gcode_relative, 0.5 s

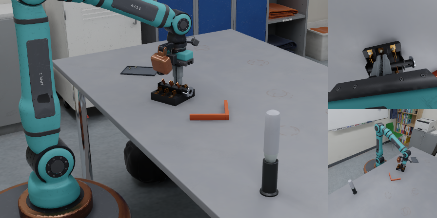R 504 -264 56, 0 1 -100, -16 -99 -1, 5. Base. Camera -1161 -1178 764, 79 47 -40, 49 -87 -3

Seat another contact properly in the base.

G91 G1 X-0.2 Y-0.6 Z-1.1 A0.0 B0.0 C0.0 S5.6
